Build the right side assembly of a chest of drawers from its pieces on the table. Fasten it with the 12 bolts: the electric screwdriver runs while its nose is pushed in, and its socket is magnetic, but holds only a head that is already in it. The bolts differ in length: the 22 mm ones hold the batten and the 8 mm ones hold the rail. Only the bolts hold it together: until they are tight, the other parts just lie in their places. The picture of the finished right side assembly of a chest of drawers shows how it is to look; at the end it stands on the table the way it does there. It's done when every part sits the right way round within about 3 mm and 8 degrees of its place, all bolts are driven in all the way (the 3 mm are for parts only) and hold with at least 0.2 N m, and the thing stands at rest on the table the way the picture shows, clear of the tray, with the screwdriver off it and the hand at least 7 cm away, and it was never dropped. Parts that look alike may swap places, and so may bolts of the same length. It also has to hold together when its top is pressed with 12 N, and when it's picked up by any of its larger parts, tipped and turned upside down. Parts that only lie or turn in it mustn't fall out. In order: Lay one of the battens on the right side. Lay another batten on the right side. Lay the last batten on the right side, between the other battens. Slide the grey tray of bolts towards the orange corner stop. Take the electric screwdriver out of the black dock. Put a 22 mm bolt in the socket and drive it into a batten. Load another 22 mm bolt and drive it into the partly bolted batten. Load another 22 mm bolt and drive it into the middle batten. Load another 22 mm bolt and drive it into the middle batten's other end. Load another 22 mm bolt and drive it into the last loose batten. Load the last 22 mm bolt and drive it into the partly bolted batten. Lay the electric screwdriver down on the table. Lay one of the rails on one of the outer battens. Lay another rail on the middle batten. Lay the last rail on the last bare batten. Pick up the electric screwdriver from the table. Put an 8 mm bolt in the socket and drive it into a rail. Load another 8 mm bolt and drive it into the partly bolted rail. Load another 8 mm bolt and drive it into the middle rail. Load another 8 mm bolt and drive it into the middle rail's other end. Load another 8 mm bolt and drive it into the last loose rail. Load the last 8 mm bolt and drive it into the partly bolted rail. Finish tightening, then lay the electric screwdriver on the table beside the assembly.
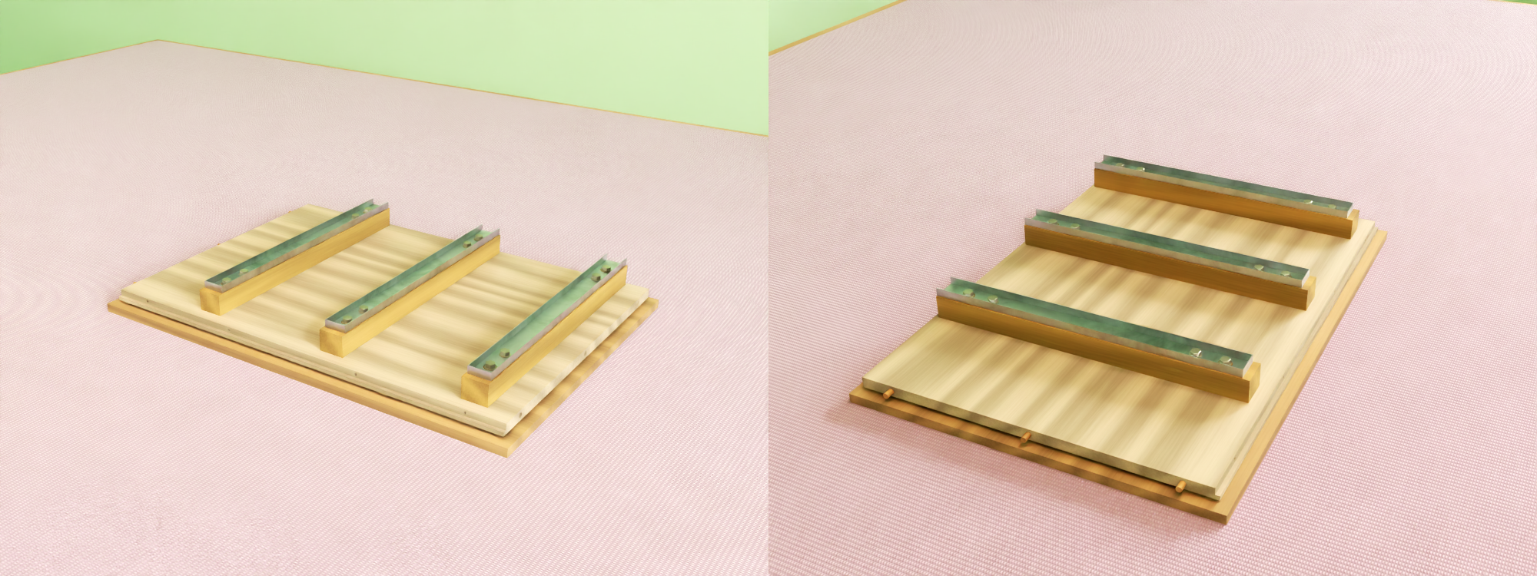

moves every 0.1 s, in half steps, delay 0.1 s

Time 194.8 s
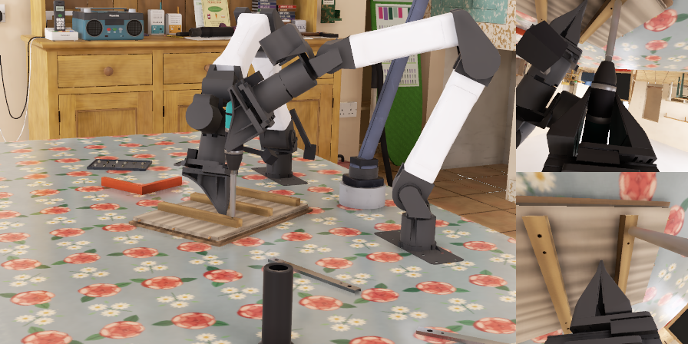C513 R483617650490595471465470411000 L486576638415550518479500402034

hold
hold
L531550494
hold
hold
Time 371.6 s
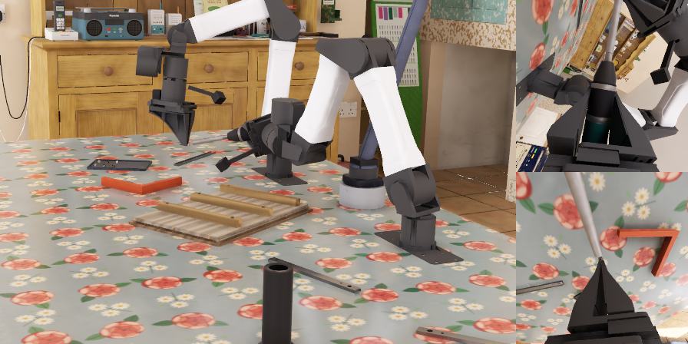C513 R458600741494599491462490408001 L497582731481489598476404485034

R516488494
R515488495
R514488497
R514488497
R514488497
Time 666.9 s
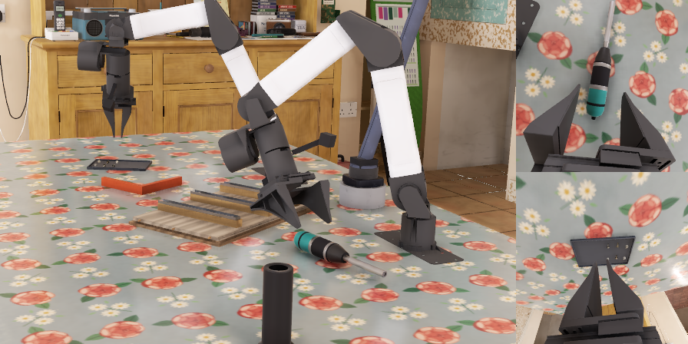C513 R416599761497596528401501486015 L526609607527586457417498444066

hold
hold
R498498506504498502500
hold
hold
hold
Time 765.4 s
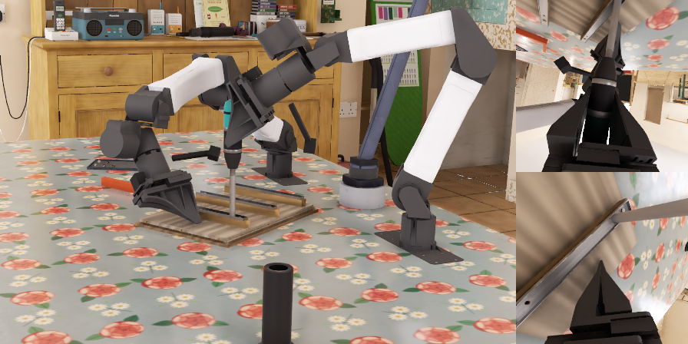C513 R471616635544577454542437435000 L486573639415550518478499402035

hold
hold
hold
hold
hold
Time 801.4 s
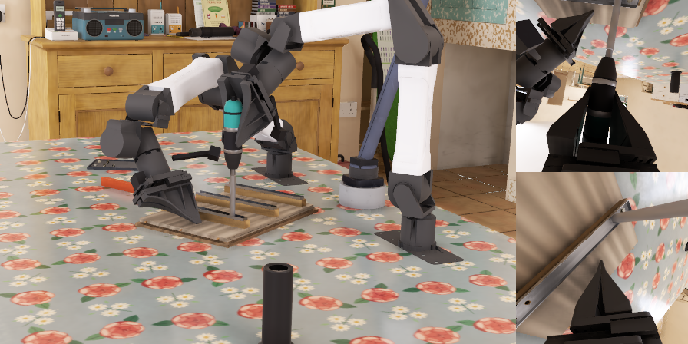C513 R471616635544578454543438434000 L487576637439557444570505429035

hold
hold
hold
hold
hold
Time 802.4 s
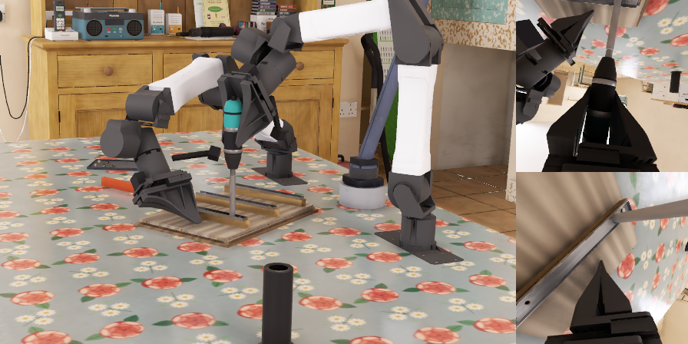C513 R471616635544578454543438434000 L487576637439557444570505429035

hold
hold
hold
hold
hold
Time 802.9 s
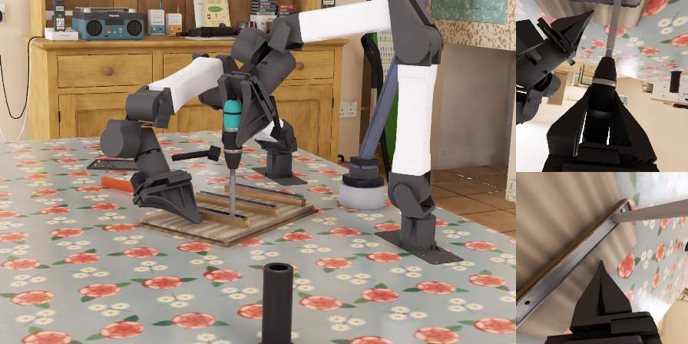C513 R471616635544578454543438434000 L487576637439557444570505429035

hold
hold
hold
hold
hold
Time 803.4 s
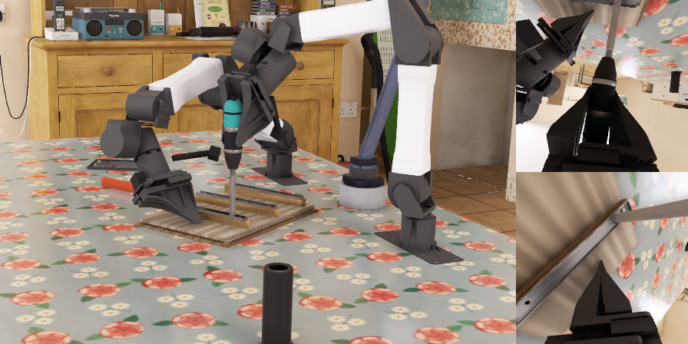C513 R471616635544578454543438434000 L487576637439557444570505429035

hold
hold
hold
hold
hold
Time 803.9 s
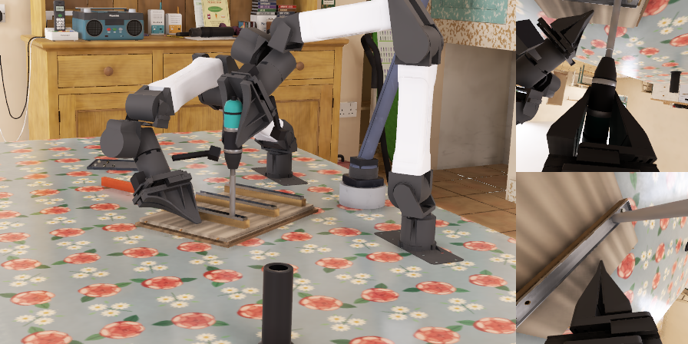C513 R471616635544578454543438434000 L487576637439557444570505429035

hold
hold
L477460482
L481466483491492520500
L482470486492494518500
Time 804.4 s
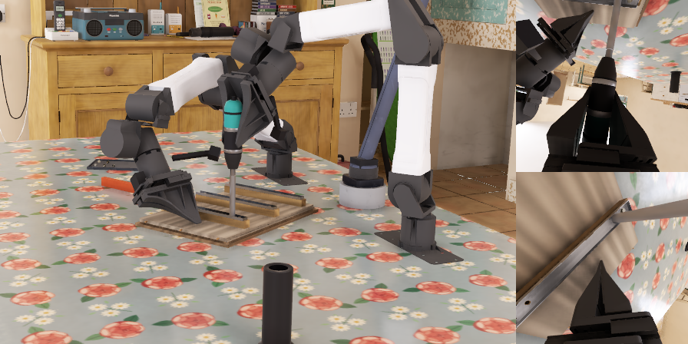C513 R471616635544578454543438434000 L487576637439557444570505429035

L485476489493498517500
L486480492494504515500
L485482494495512513500
L484482496495518511500
L483480499495522511500
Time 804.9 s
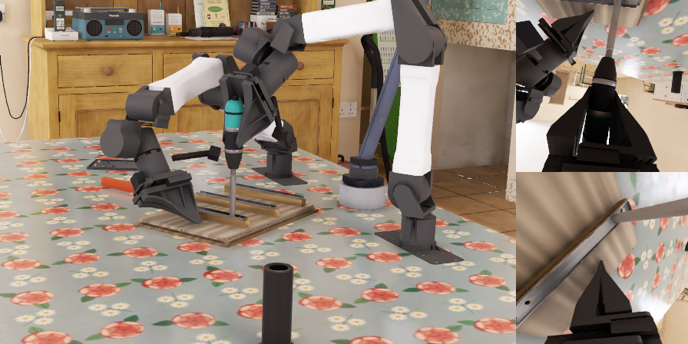C513 R471616635543578454543438434000 L487576637437556446568506427035

L481480498495526511500
L480478500495528511500
L480478500495528511500
L481478503495528511500
L481478503495528511500
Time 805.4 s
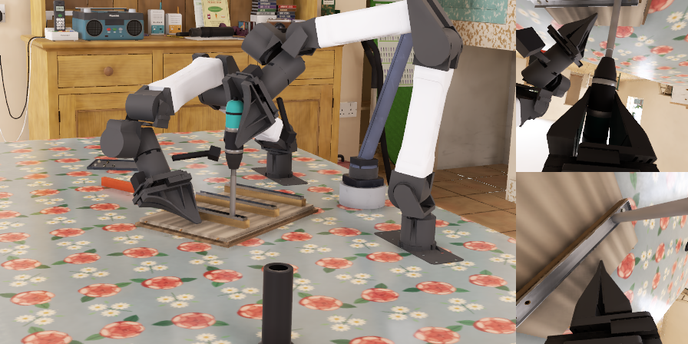C513 R471616635543578454543438434000 L487575637429555456556507418035

L481476503497528512500
L481476503497530512500
L481476503497530512500
L481474505497530512500
L481474505497530512500
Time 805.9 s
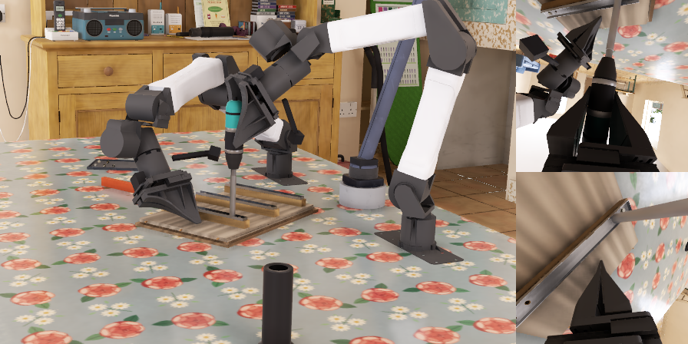C513 R471616635543578454543438434000 L487575637422553468541506409035

L482474507496530514500
L482474507496532514500
L482472507496532514500
L482472507496532514500
L482472507496532514500
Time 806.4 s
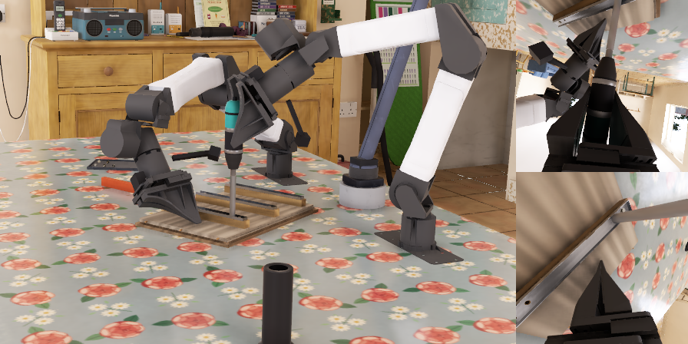C513 R471616635543578454543438434000 L486574637417552481525505403035

L481472509496532514500
L481472509496532514500
L483472510496532516500
L483472508496532516500
L483472510496532516500
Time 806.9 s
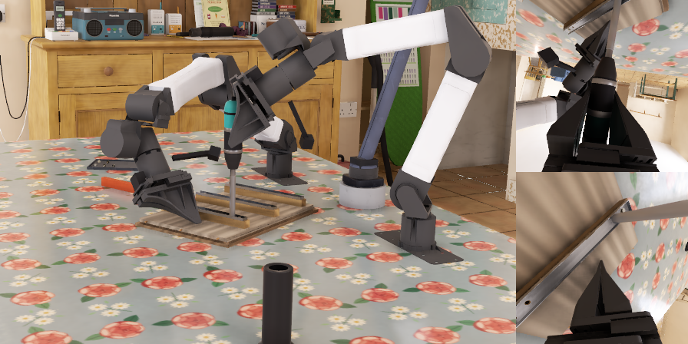C513 R471616635543578454543438434000 L486574637414551495508504400035

L481472509497532516500
L483472510497528516500
L483472508498524514500
hold
hold
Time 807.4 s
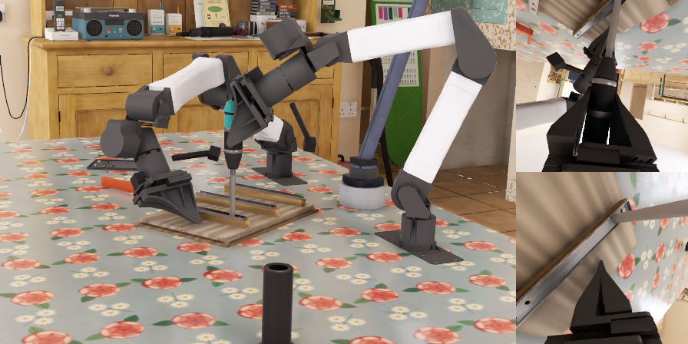C513 R471616635543578454543438434000 L486573638414550508491502400035

hold
hold
hold
hold
hold
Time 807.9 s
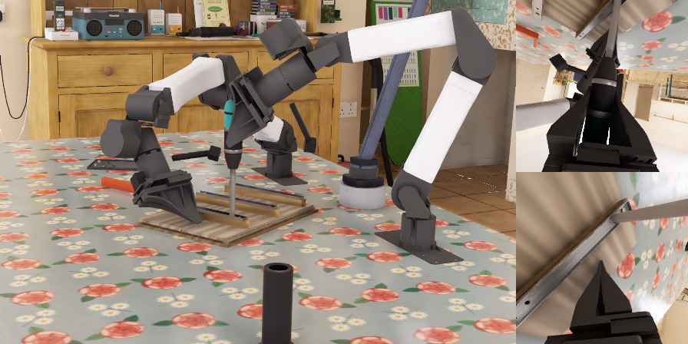C513 R471616635543578454543438434000 L486573638414550512487501401035

hold
hold
hold
hold
hold
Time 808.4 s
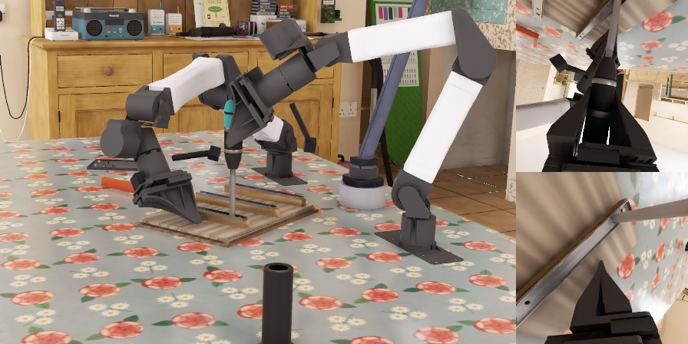C513 R471616635543578454543438434000 L486573638414550512487501401035

hold
hold
hold
hold
hold
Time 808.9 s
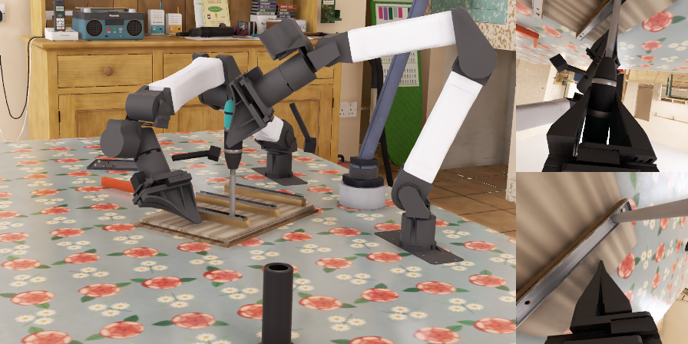C513 R471616635543578454543438434000 L486573638414550512487501401035

hold
hold
hold
hold
hold
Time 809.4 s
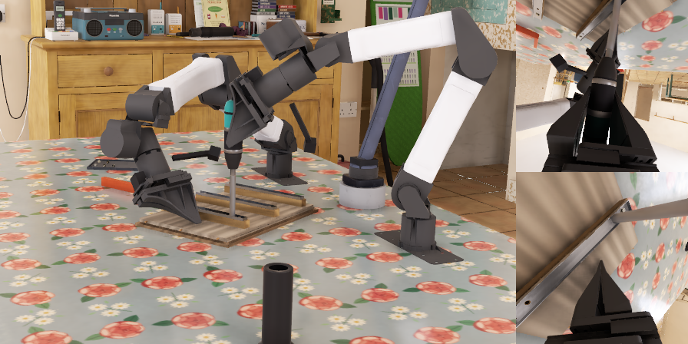C513 R471616635543578454543438434000 L486573638414550512487501401035

hold
hold
L483472504503500514500
hold
hold
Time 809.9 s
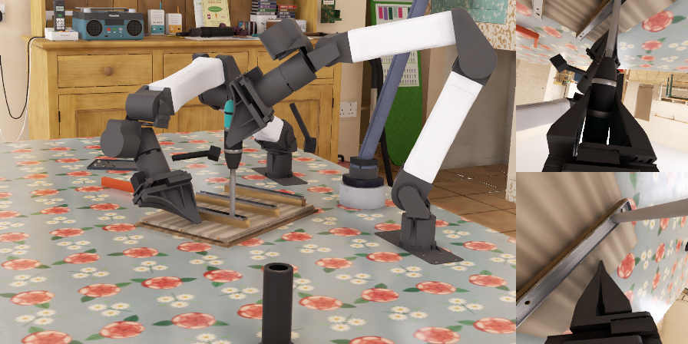C513 R471616635543578454543438434000 L486573638414550512487501401035

hold
hold
hold
hold
hold
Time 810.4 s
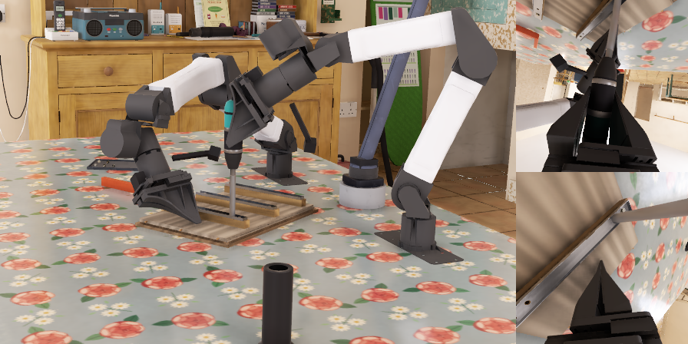C513 R471616635543578454543438434000 L486573638414550512487501401035

hold
hold
hold
hold
hold
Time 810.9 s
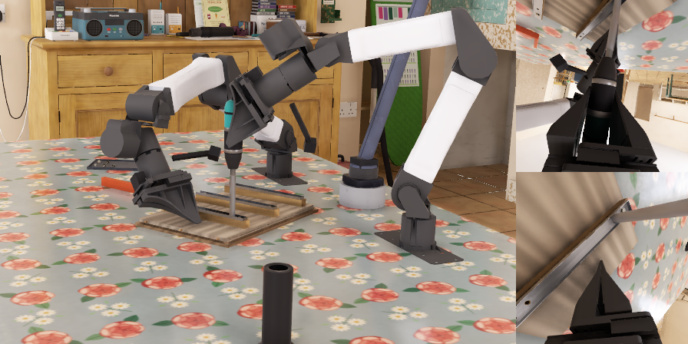C513 R471616635543578454543438434000 L486573638414550512487501401035

hold
hold
hold
hold
L482472501
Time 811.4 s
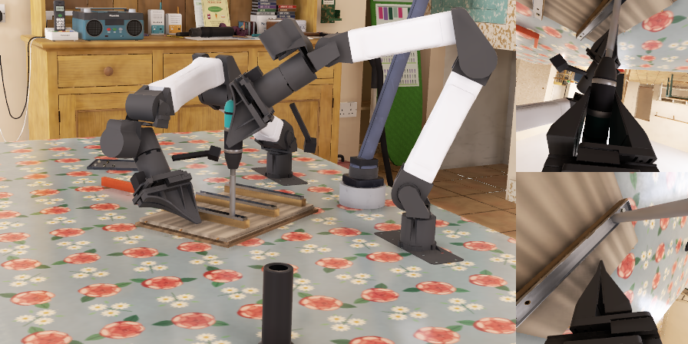C513 R471616635543578454543438434000 L486573639414550512487501401035

hold
hold
hold
hold
hold
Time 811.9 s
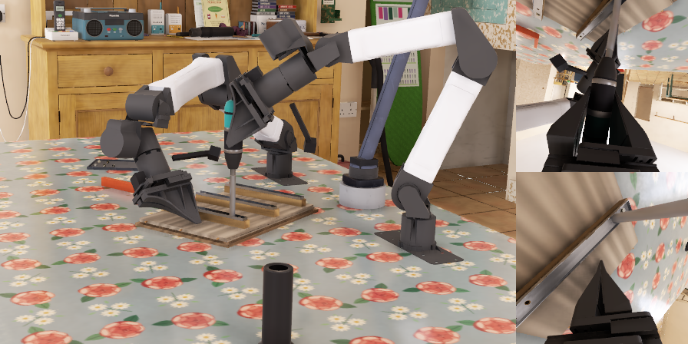C513 R471616635543578454543438434000 L486573638414550512487501401035

hold
hold
hold
hold
hold
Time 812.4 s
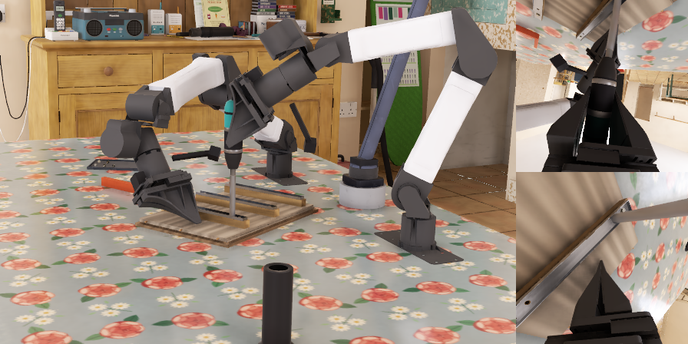C513 R471616635543578454543438434000 L486573638414550512487501401035

hold
hold
hold
hold
L484474502
